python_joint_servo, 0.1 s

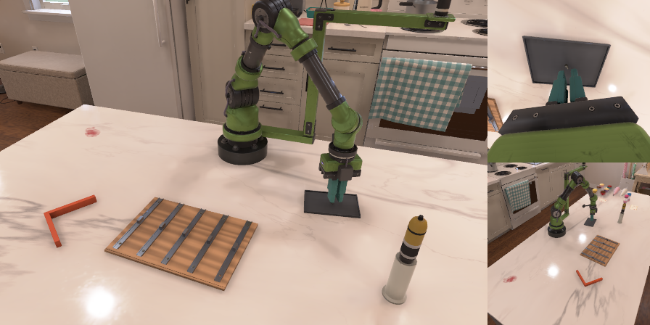R joints -41 29 23 114 -32 45 40, 197 333 37, 4 1 -100, -43 90 -1, 11. Camera 988 351 632, -79 -28 -54, -33 95 -1
arm.servo_j([-0.717, 0.503, 0.404, 1.995, -0.557, 0.792, 0.692])
arm.gripper.move(0.011)

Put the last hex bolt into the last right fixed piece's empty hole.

arm.servo_j([-0.680, 0.508, 0.447, 2.001, -0.584, 0.776, 0.525])
